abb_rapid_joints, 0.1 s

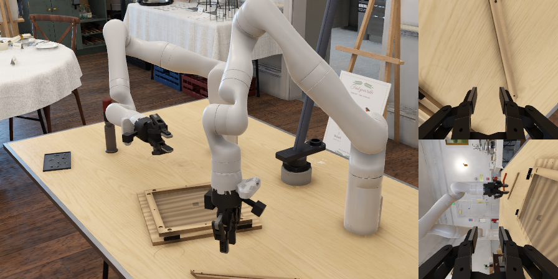R joints -51 73 -45 119 -50 52 68, 404 -140 189, 0 100 0, 0 0 -100, 38. L joints 51 46 61 113 -49 51 -85, 471 262 76, 2 5 -100, 85 52 4, 40. Camera 1166 1222 821, -52 -77 -37, -83 56 -2
T_ROB_R: MoveAbsJ [-50.9,72.8,-45.4,119.3,-50.1,52.2,67.8], vmax, fine, tool0;
T_ROB_R: g_MoveTo 38.3;
T_ROB_L: MoveAbsJ [50.6,46.2,61.0,112.7,-49.2,51.1,-85.5], vmax, fine, tool0;
T_ROB_L: g_MoveTo 40.3;

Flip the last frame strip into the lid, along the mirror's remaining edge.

T_ROB_R: MoveAbsJ [-50.9,72.8,-45.4,119.3,-50.1,52.2,67.7], vmax, fine, tool0;
T_ROB_L: MoveAbsJ [43.3,45.7,62.1,115.0,-51.8,51.9,-82.9], vmax, fine, tool0;
